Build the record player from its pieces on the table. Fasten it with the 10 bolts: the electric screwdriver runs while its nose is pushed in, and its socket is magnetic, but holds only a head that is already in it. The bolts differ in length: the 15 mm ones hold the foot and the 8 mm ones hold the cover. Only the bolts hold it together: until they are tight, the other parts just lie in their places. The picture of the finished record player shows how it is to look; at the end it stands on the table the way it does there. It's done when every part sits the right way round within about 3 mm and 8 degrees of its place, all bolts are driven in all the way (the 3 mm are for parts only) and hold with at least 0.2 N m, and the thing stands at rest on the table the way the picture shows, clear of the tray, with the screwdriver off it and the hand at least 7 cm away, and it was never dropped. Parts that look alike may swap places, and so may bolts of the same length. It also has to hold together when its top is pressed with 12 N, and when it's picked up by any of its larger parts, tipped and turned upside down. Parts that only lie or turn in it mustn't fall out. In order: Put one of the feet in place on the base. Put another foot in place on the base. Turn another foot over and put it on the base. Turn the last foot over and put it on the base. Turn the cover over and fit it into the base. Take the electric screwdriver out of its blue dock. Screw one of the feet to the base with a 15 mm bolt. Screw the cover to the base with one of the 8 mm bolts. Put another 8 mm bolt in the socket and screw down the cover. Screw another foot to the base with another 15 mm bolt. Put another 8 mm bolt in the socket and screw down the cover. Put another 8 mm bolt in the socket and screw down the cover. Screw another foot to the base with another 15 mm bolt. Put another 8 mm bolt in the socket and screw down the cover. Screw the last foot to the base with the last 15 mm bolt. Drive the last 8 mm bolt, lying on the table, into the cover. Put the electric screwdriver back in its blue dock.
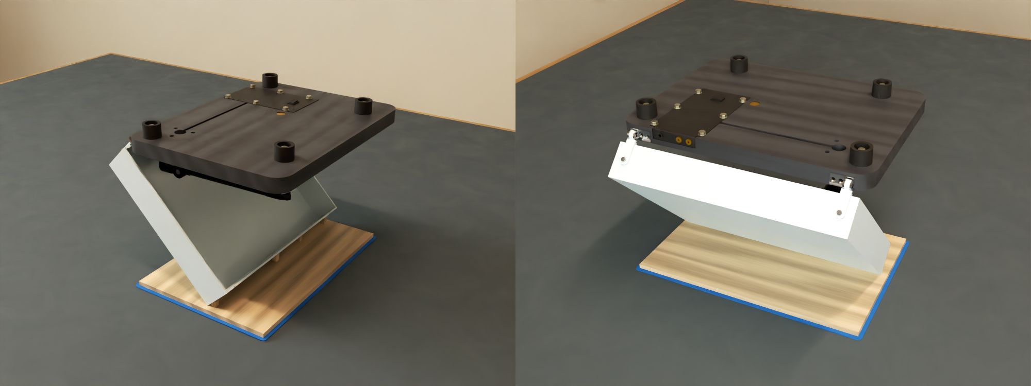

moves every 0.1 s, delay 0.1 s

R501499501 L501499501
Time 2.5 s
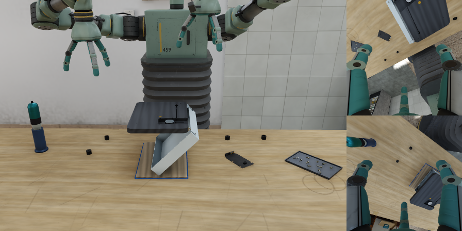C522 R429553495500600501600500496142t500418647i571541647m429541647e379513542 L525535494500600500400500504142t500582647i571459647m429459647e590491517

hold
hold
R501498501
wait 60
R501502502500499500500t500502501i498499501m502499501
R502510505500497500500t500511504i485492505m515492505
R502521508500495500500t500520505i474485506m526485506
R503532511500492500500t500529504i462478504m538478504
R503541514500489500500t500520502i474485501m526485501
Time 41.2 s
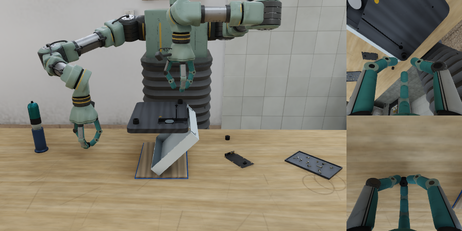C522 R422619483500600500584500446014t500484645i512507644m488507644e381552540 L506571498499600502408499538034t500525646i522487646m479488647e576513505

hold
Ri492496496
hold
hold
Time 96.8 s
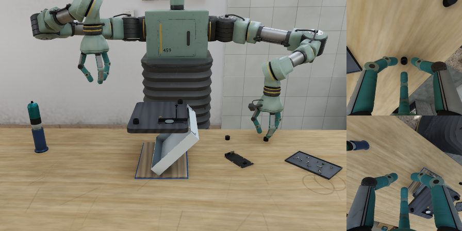C522 R433564501500600501600500496034t500475646i522513647m478513647e378523541 L589620506500600500416500554035t500526647i522487647m478487647e639543552

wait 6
L500499501
L500503501
L500508501
L500511501
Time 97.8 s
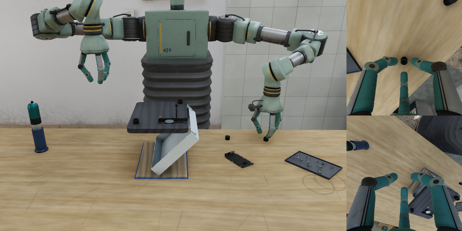C522 R433564501500600501600500496034t500475646i522513647m478513647e378523541 L589621506500600500416500554035t500526647i522487647m478487647e639543552

L500511500
L500509501
L500508501t500496500i497502500m503502500
L499505501t500496499i496502499m503502499
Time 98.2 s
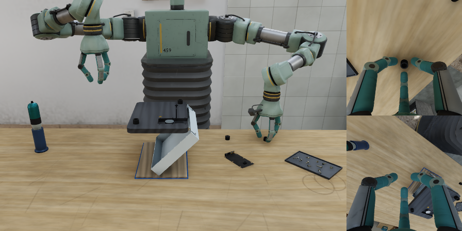C522 R433564501500600501600500496034t500475646i522513647m478513647e378523541 L589625506500600500416500554034t500525647i522488647m479487647e639545551

Lt500493498i492505497m508505497
L499500501t500490496i487507494m512507494
Lt500492497i490505496m510506496
L500499501t500493498i492504497m508505497
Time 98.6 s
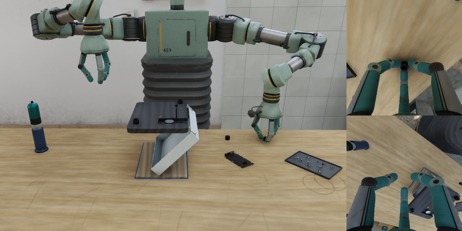C522 R433564501500600501600500496034t500475646i522513647m478513647e378523541 L589626506500600500416500554015t500516644i512493643m487492643e639546551

Lt500494498i493504497m507504497
Lt500493497i492505496m508505496
hold
hold
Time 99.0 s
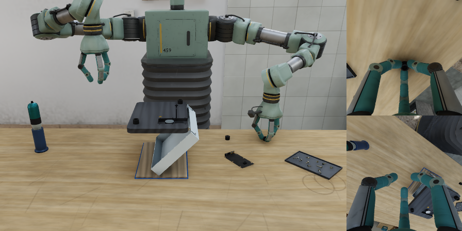C522 R433564501500600501600500496034t500475646i522513647m478513647e378523541 L589626506500600500416500554014t500516645i512493644m487493644e639546551

hold
L500497501
L500495501
L500490501
L499484501
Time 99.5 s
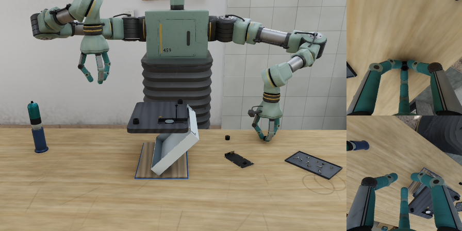C522 R433564501500600501600500496034t500475646i522513647m478513647e378523541 L589625506500600500416500554014t500516645i512493644m487493644e639545552

L499481500
L499481501
L500487501
hold
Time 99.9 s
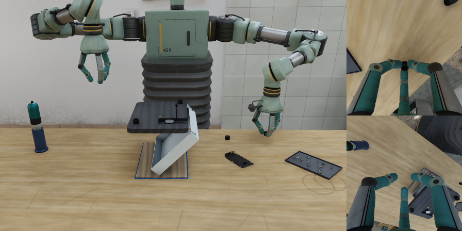C522 R433564501500600501600500496034t500475646i522513647m478513647e378523541 L589619506500600500416500554014t500516645i512493644m487493644e640543552

L500497501
hold
Lm509504496
hold
hold
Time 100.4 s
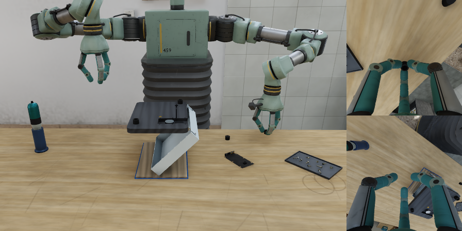C522 R433564501500600501600500496034t500475646i522513647m478513647e378523541 L589619506500600500416500554014t500516645i512493644m488492644e640543552

Lm508505496
hold
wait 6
L498494501
L496486500
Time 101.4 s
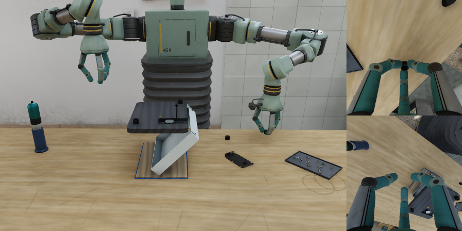C522 R433564501500600501600500496034t500475646i522513647m478513647e378523541 L589619506500600500416500554014t500516645i512493644m488492644e640542552

L489476499m508506495
L477468498
L464465498
L453464496m508505496
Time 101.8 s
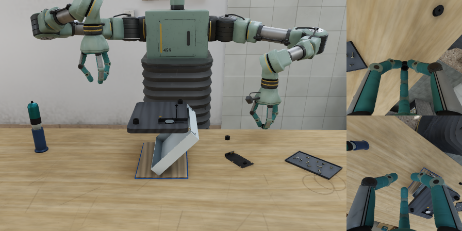C522 R433564501500600501600500496034t500475646i522513647m478513647e378523541 L582610505499600500416500554014t500516645i512493644m488493644e638540548

L447465495
L445466494
L445467495
L445467495
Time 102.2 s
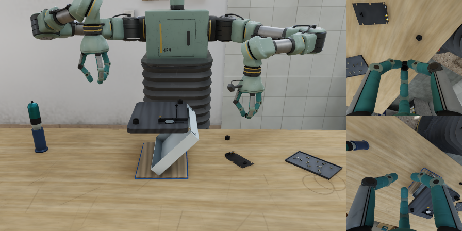C522 R433565501500600501600500496034t500475646i522513647m478513647e378523541 L564598503500600500416500554014t500516645i512493644m488493644e628537533

L445466494501500500500
L445466494
L444467494m509505495
L443469494
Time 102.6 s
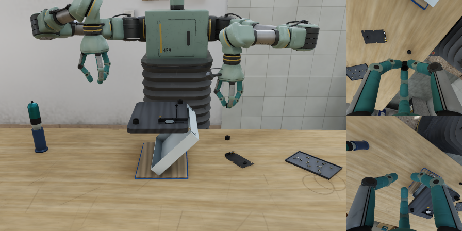C522 R433564501500600501600500496034t500475646i522513647m478513647e378523541 L545587501500600501416500554014t500516645i512493644m488493644e612531519

L441472494500500500500
L440475494
L439480494
L439484495e439492478
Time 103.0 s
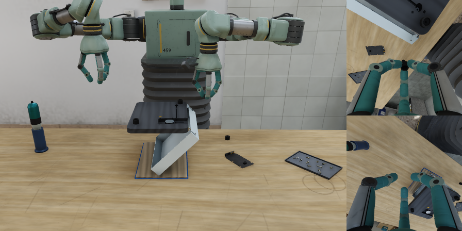C522 R433565501500600501600500496034t500475646i522513647m478513647e378523541 L524578498501600501416500554014t500516645i512493644m488493644e593526508

L439487494
L438491494
L438494494
L438497494e436499493
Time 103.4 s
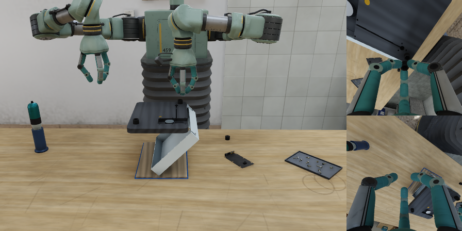C522 R433565501500600501600500496034t500475646i522513647m478513647e378523541 L502575496501600502416500554014t500516645i512493644m488493644e571523502

L439498494
L441499494500500500500
L447501495
L457503496
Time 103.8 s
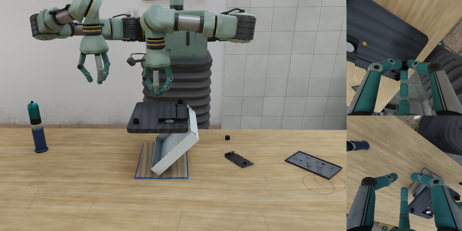C522 R433565501500600501600500496034t500475646i522513647m478513647e378523541 L481575493501600502416500554014t500516645i512493644m488493644e550522502

L470507497
L482510498
L491511499
hold
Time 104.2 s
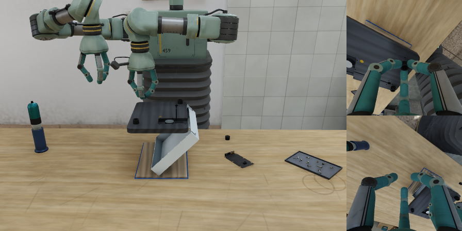C522 R433565501500600501600500496034t500475646i522513647m478513647e378523541 L472578492501600502416500554013t500516645i512493644m488493644e541524503

hold
hold
hold
hold
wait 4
